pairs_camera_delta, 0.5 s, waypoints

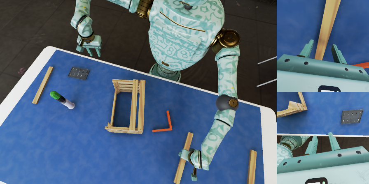R -252 -223 770, -2 40 92, -100 -6 1, 35. L 283 389 789, -2 39 92, -91 -40 15, 57. Base. Camera 910, 2 -40 -92

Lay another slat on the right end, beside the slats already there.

R: position x=+0 y=+0 z=+0 | L: position x=+0 y=+9 z=+19 rotation rx=-0.1 ry=+0.1 rz=+0.0 | base forward=+0 left=+0 turn_left=+0.0
